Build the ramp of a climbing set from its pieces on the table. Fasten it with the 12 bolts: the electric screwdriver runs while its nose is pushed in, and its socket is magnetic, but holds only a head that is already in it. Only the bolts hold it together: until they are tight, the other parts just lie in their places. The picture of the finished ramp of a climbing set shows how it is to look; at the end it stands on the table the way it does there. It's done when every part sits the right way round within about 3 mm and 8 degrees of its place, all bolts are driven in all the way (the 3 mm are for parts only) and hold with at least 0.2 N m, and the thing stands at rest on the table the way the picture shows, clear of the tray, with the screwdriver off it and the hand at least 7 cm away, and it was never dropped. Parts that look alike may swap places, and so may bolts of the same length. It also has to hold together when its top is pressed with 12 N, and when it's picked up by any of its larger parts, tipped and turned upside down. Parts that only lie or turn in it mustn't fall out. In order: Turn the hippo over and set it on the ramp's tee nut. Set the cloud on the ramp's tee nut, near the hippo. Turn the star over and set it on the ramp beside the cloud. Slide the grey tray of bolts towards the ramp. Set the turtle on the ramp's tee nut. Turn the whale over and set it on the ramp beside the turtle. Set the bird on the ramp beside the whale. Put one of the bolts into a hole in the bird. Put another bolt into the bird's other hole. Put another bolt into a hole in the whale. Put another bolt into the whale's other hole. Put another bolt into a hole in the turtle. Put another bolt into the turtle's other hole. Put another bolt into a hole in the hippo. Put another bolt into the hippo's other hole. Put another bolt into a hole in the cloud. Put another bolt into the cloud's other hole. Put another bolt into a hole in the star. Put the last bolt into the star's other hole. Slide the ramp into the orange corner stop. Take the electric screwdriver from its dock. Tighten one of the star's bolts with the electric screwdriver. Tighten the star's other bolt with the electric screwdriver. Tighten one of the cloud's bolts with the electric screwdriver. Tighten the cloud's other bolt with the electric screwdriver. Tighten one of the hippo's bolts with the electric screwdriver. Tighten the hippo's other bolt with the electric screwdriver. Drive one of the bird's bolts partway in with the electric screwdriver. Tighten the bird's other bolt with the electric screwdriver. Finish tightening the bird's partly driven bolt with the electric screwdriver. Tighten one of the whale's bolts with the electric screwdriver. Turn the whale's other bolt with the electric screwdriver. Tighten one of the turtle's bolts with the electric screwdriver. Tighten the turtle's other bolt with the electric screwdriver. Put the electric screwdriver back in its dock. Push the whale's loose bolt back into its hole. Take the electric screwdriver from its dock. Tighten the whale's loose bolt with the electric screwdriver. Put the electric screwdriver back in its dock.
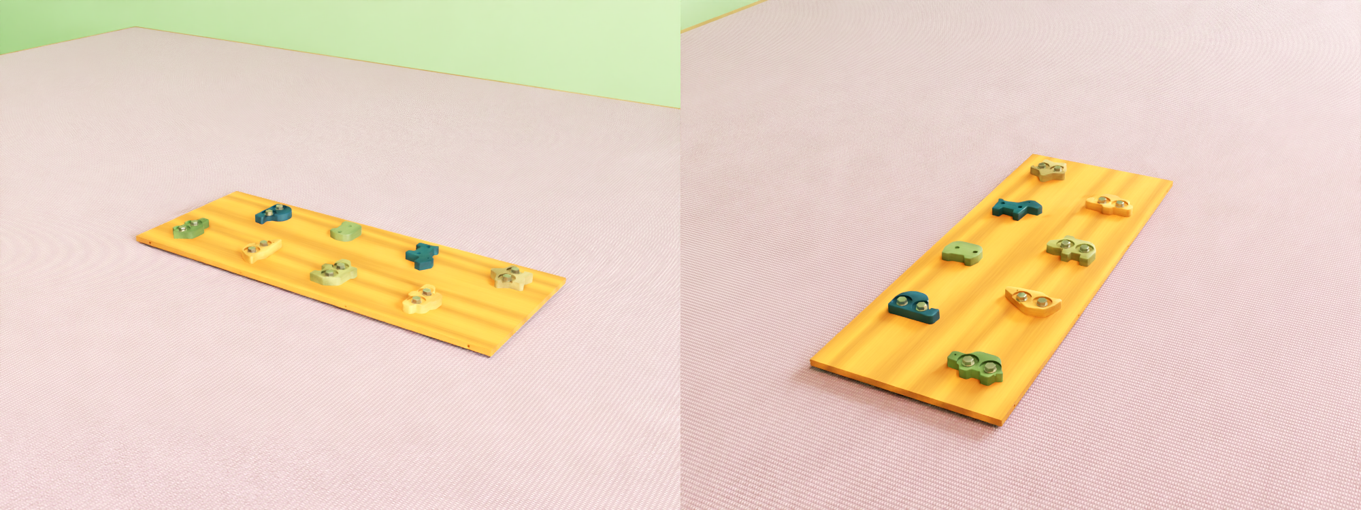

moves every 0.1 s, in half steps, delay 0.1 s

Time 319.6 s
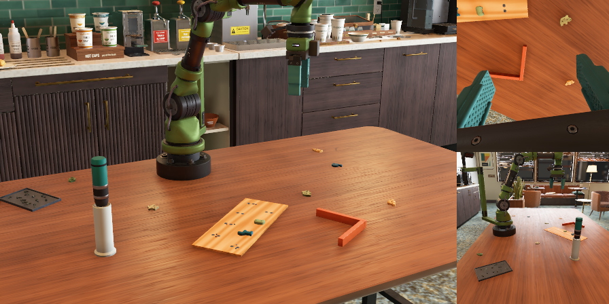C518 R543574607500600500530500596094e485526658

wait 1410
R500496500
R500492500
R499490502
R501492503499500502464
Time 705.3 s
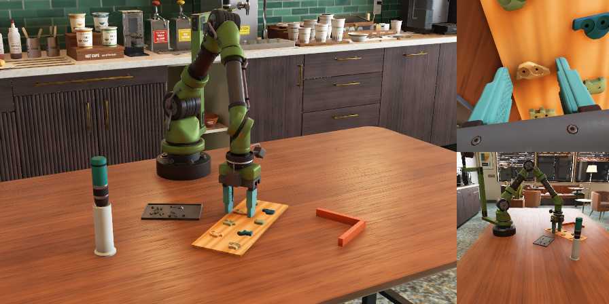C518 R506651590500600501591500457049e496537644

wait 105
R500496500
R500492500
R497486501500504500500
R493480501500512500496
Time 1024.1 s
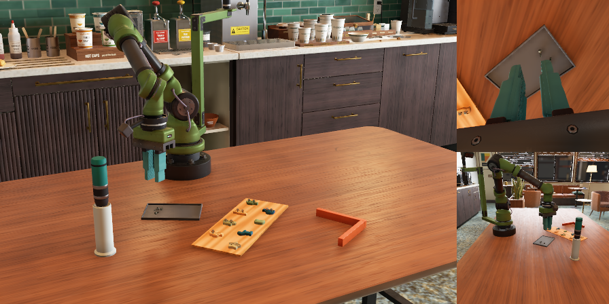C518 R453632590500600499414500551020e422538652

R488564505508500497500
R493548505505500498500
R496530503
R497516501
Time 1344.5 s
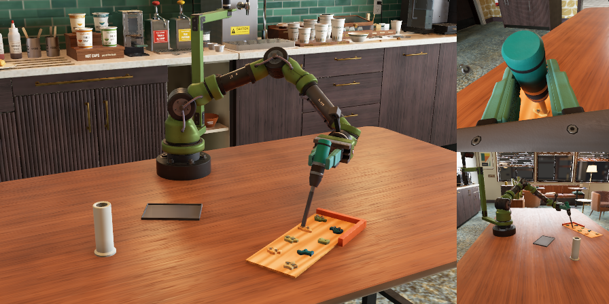C518 R555614584454501411411494546032e536570681

R502488501501500498500
R496482494507500495500
R489474481513500491500
R484464470520500487500
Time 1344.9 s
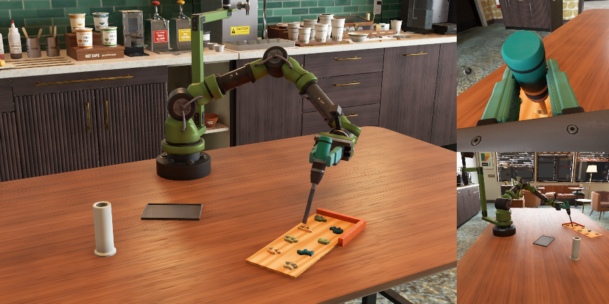C518 R554610582455508411411495545032e533564680

R481466462524502483500
R480478459527502482500
R483486458526500484500
R481490457526500484500
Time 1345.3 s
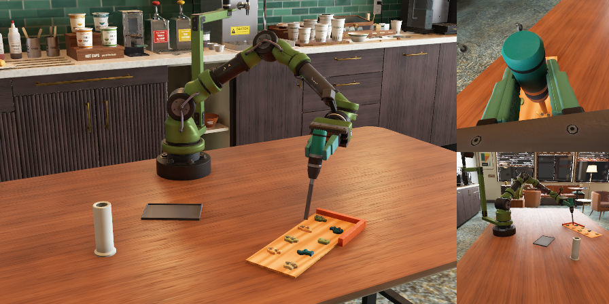C518 R550606575456528415411497545032e527555674

R483494458527500482500
R482498460525500481500
R485500472518500487500
R493500487
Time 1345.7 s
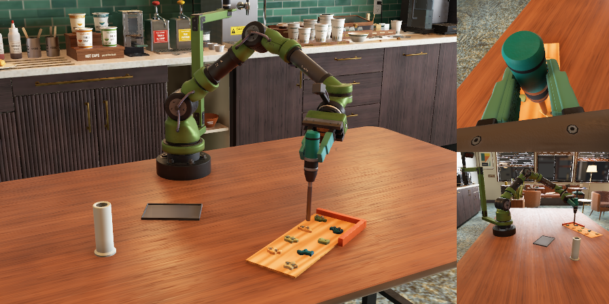C518 R546605566461550423411501546032e520547664

R501502498
R500502500
hold
R499500502
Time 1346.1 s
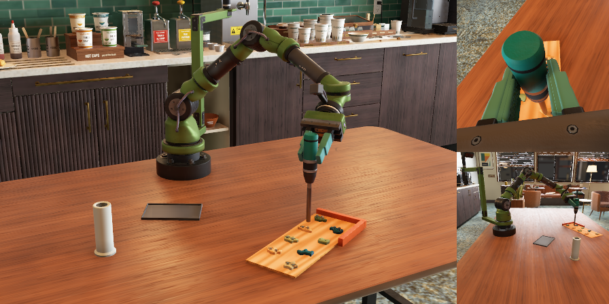C518 R546606565462551423411501545032e519546662

hold
hold
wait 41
R501506498
R501516498
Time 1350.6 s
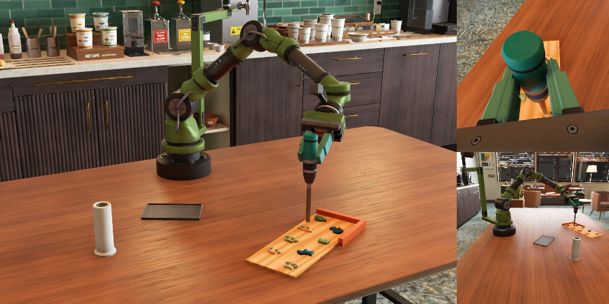C518 R546606565462551423411501545032e519546662

R501518498
R500514500
R499512502
R498512504
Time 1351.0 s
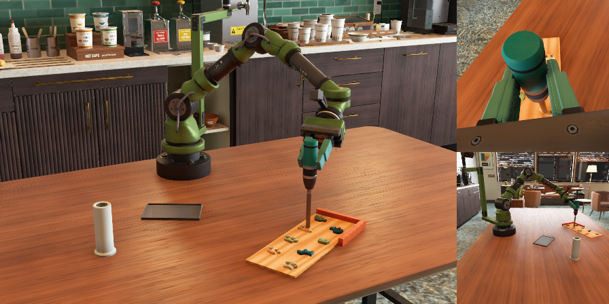C518 R546609565461551423411501545032e520548662

hold
R499510502
hold
R499508502
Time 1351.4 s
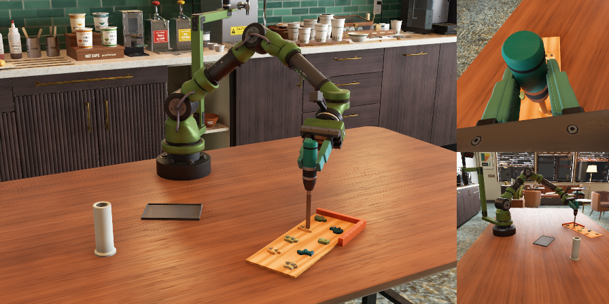C518 R546610565462551423411501545032e520548662

R499510502
hold
R499510502
R497510501
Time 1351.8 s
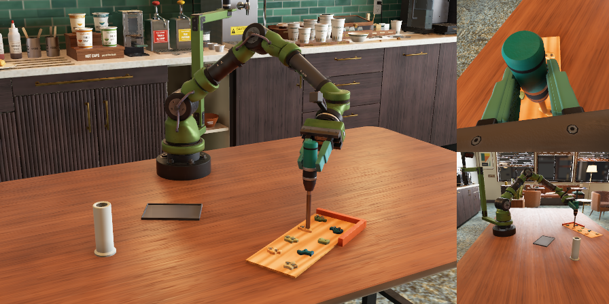C518 R546610565462551423411501545032e520548662

R497510501
R496510503
R498510504
hold
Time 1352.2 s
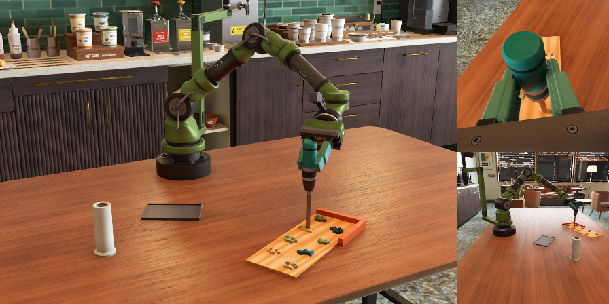C518 R546611565462551423411502545032e520548662

R499512502
hold
hold
hold
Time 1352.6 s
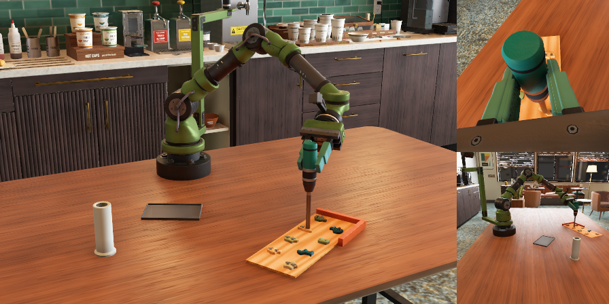C518 R546611565462551423411501545032e520548662

hold
hold
R498512504
R496512503
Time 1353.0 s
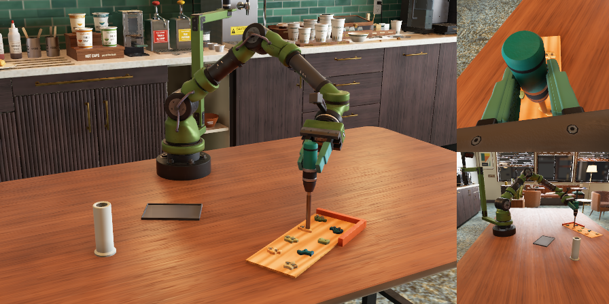C518 R546611565462551422410501544032e520548662

hold
hold
hold
hold
hold
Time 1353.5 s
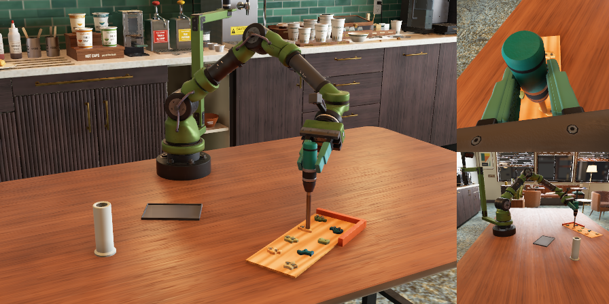C518 R546611565462551423411502545032e520548662

hold
hold
hold
hold
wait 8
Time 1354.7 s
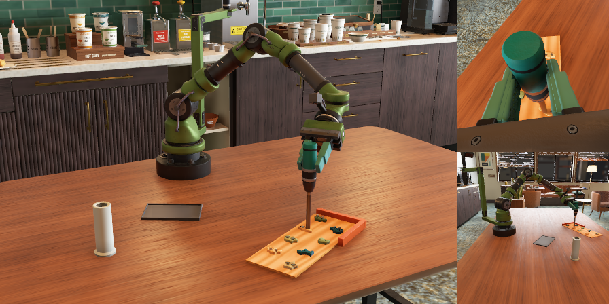C518 R546611565462551423411502545032e520548662

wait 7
R500504504499500502500
R504498509496502503500
R513498518489502508500
R522504529482500513500
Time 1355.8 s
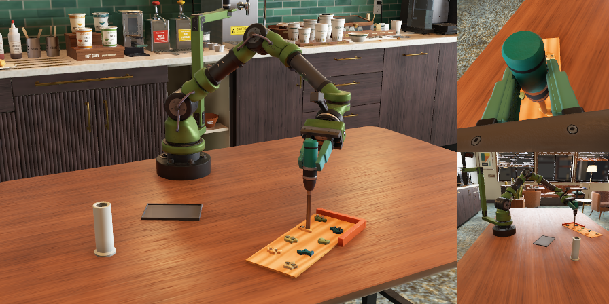C518 R547610567460546421411501546032e522550664

R526506538476500517500
R529508541473500518500
R529512541473500518500
R527514540475500519500
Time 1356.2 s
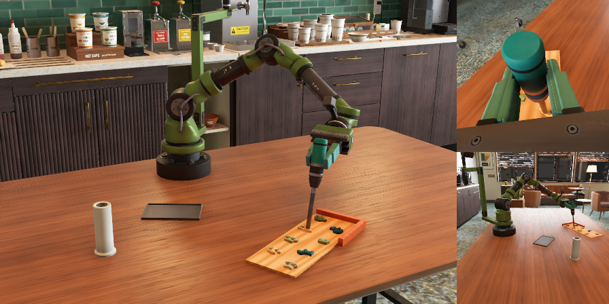C518 R553611575455522414411497546032e531560673

R526514538476500517500
R523514534479500516500
R516506521487500509500
R507496508
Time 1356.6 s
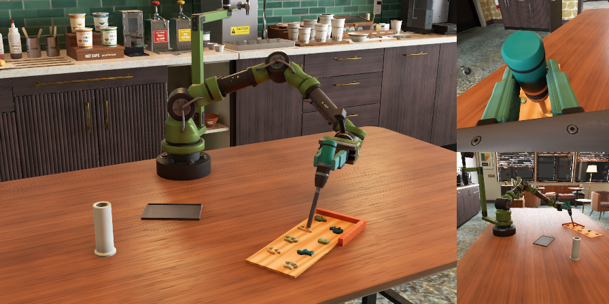C518 R558614582454501411411494546032e537572680

R499486497505502498500
R494480490509500496500
R495472478514500489500
R502466470521500486500
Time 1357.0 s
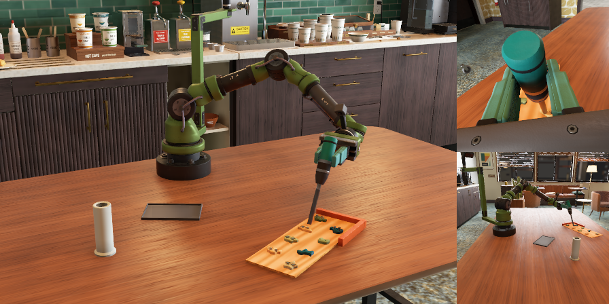C518 R557611581454507412411494546032e535569679

R509472464524500483500
R516482463527500482500
R521490463527500482500
R521492463524500483500
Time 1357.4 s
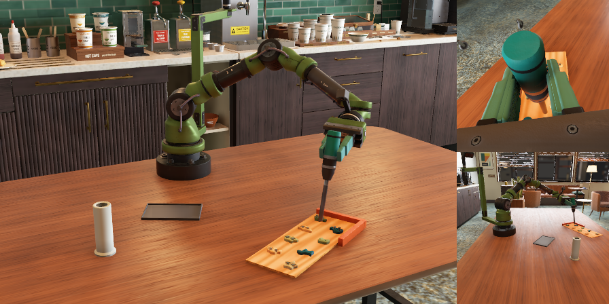C518 R560606572456534417411498546032e530559667

R512496463524498483500
R504498464524498483500
R500498478516500490500
R502500492
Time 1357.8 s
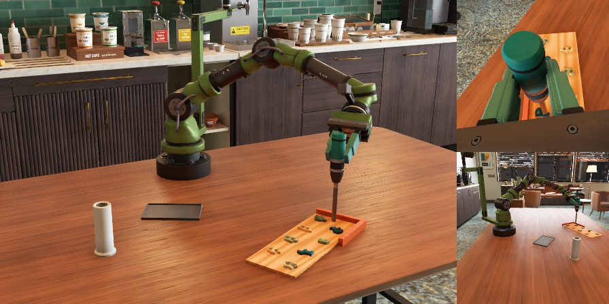C518 R562605565461551424411500546032e526558658

R502502501
R500502500498500499500
R500500500
R500500500500500500500
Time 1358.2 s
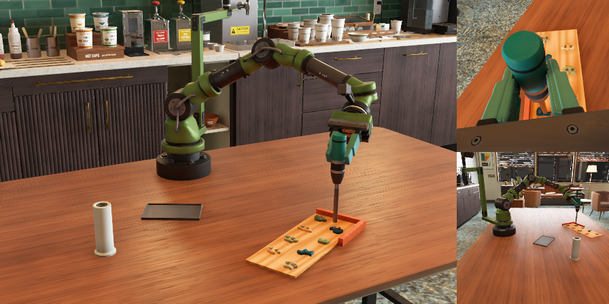C518 R562606565461552424411500545032e526558658

hold
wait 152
R501502498
R500506496
R499510497
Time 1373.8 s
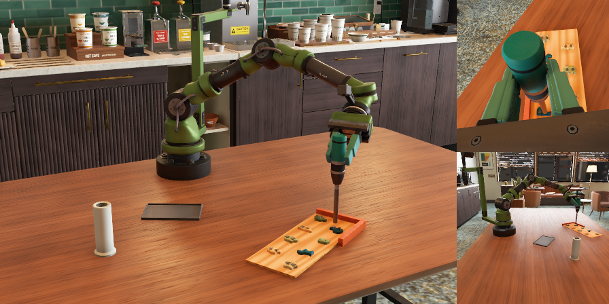C518 R562607564461552424411500546032e527558657

R500510500
R500510500
R500508500
hold
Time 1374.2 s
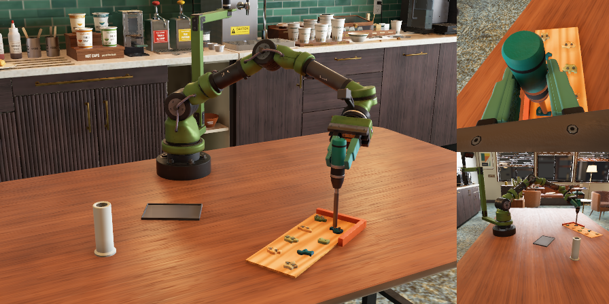C518 R562609564461552424411500545032e527559657

R497504501
R496506504
R496506504
hold
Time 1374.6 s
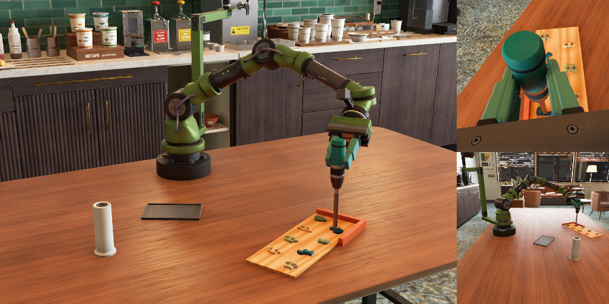C518 R562609565462551423411502545032e527558658

R498510499
R500514500
R499518502503500504500
hold
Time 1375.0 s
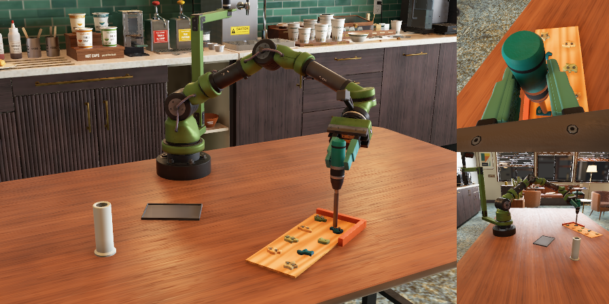C518 R562609565462551423411501545032e527559658

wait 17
R497508501
R497502501502500501500
R497502501
hold
